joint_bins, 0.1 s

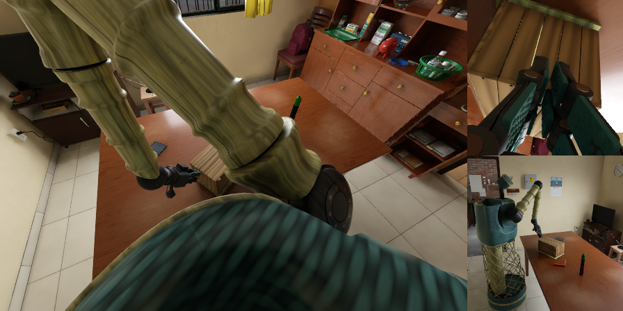R joints 132 -8 17 136 -83 -42 10, 462 -210 175, 3 -58 -82, 100 5 0, 6. Torso joints 738. Base. Head -50 54. Camera 98 -55 817, 38 -45 -81, -76 -65 0

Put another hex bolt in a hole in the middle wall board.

127 128 128 128 127 128 129 0 129 128 128 128 128 128
